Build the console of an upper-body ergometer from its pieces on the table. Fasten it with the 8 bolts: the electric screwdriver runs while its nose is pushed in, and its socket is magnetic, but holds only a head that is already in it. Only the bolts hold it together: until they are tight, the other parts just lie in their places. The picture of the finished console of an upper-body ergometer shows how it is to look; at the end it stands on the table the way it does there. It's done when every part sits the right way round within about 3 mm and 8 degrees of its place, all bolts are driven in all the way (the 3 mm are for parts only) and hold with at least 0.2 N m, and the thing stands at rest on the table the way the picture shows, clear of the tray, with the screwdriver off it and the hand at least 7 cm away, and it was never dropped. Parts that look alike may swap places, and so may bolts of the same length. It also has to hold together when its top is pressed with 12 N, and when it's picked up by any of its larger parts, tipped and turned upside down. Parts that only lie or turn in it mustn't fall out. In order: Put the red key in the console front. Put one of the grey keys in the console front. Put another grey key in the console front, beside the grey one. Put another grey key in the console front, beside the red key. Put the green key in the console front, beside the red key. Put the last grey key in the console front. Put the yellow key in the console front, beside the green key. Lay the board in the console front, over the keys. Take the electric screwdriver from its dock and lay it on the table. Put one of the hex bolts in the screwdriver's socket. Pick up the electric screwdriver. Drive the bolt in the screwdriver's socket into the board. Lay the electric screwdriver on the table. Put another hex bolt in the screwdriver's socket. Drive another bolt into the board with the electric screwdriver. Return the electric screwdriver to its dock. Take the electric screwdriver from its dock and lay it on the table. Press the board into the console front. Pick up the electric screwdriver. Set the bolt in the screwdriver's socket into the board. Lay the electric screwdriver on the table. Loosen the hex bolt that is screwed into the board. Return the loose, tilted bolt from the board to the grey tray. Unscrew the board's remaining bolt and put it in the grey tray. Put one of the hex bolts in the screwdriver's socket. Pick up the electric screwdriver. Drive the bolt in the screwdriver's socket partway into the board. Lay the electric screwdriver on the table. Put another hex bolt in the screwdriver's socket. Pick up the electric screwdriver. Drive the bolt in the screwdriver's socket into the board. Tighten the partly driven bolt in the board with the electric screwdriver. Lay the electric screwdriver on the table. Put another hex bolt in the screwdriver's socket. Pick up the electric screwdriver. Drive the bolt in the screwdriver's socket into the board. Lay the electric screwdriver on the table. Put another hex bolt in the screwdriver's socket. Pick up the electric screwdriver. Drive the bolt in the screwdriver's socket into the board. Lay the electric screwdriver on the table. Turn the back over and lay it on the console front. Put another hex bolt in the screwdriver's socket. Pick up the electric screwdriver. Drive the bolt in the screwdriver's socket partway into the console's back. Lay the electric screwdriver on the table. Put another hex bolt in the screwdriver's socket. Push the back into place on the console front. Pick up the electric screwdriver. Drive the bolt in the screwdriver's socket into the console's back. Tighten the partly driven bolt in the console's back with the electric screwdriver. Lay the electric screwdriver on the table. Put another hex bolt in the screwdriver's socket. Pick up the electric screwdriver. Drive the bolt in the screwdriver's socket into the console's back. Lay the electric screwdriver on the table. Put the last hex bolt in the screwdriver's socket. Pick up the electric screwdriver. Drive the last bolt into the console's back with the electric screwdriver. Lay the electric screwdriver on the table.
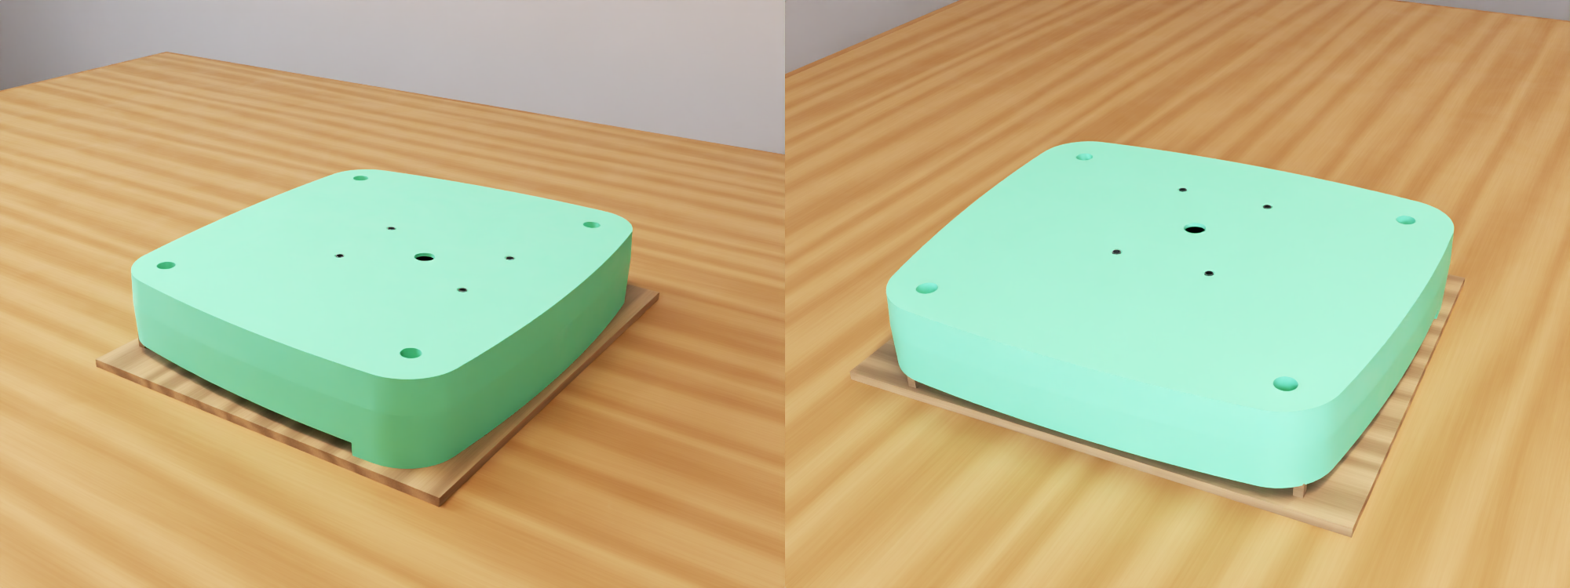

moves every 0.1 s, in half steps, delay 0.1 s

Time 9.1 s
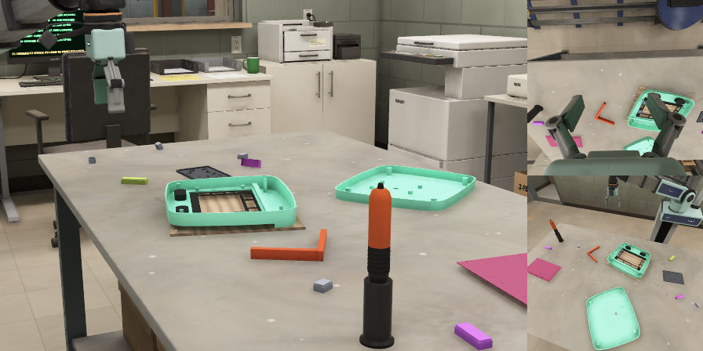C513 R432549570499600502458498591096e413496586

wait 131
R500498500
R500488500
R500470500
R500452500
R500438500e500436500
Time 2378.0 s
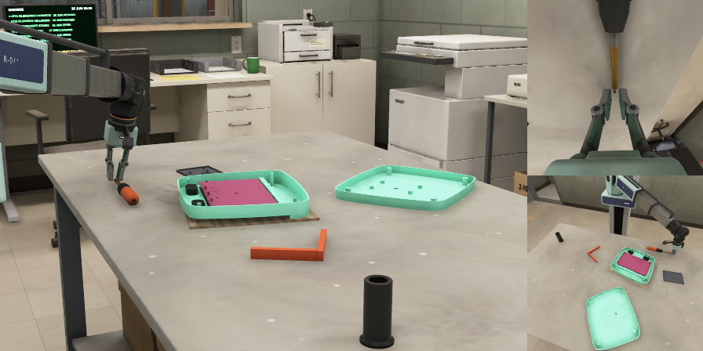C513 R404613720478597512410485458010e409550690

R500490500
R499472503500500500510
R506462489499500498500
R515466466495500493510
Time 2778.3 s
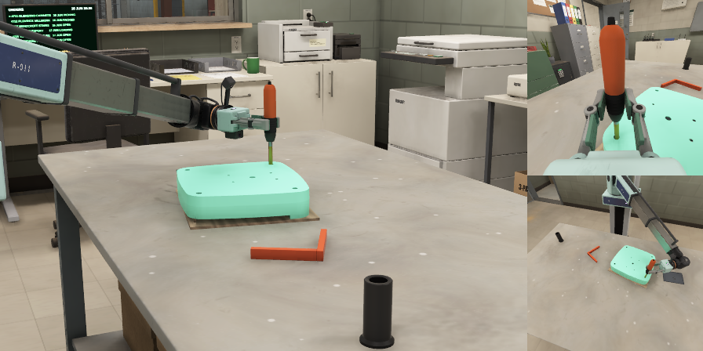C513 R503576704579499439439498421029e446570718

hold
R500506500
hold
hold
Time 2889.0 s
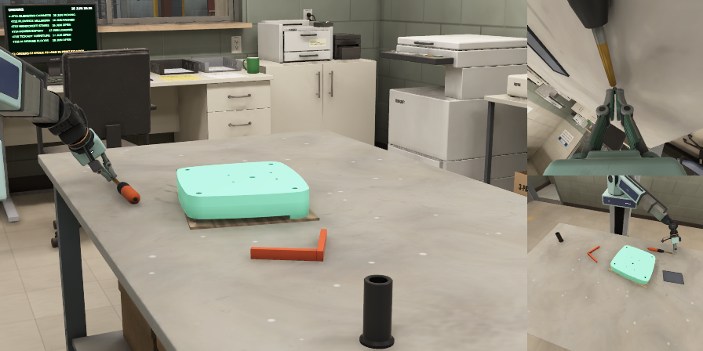C513 R401612724533575557420554475002e377561668

R505500490
R504500494
R504500494499500503500
R502498495498500505500
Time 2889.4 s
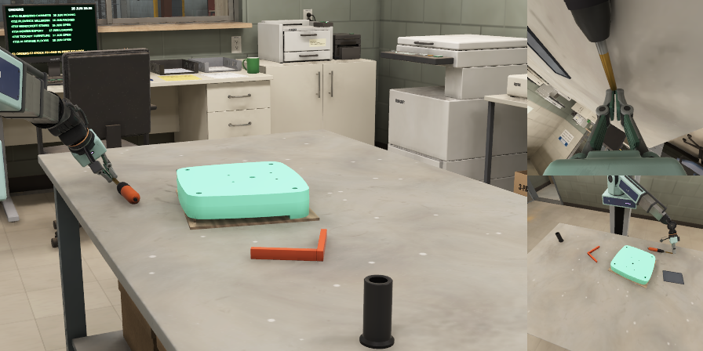C513 R402612722533575557420554475002e378561666

R504498494494498511500
R505496496488496518500
R505496496482494524500
R506498498476492531500
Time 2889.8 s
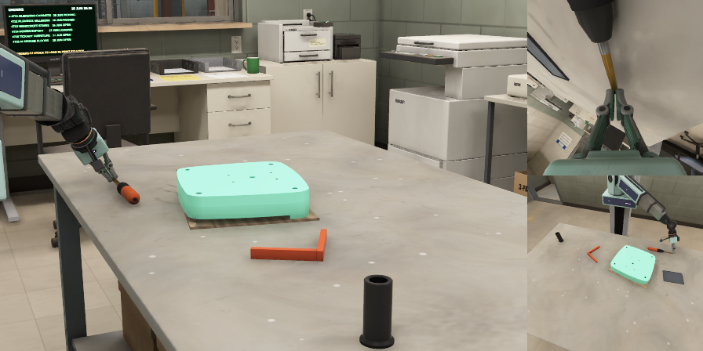C513 R402612721528579555417549473002e381559666

R504498499473492536500
R504498500472492539500
R504498500472492539500
R507498502472494539500
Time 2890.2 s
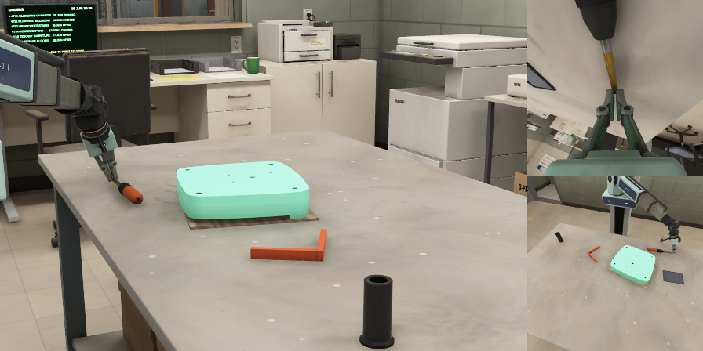C513 R402612721512589545412530464002e391553672

R507498502475494540500
R507498502477494539500
R506500500477494541500
R508502499477496541500
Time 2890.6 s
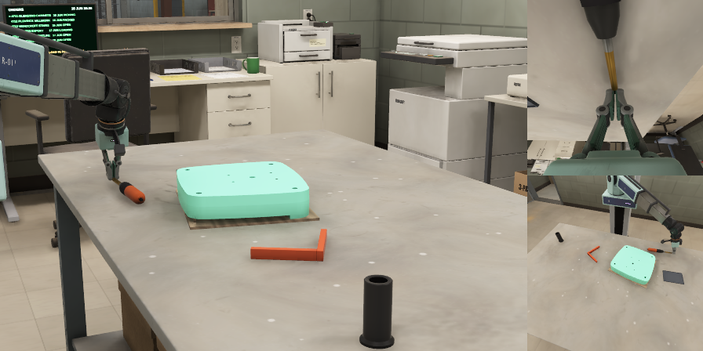C513 R403612721486595528410500457002e403551681

R507502497478496543500
R507502497478496543500
R506502498477496541500
R506504500477496539500
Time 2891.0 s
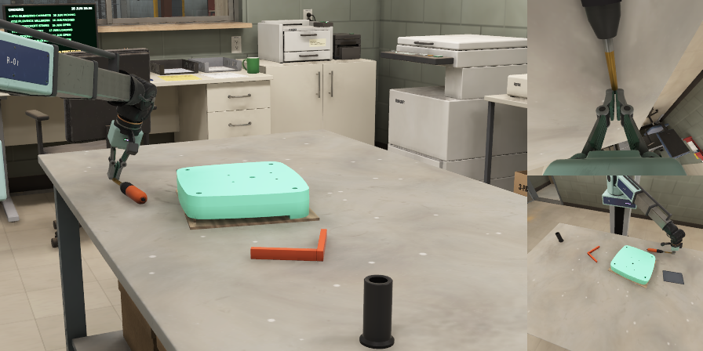C513 R403613720462591516414472457002e416553688

R506504500476496537500
R506504500478496537500
R504504499483498524500
R502502499491500499500
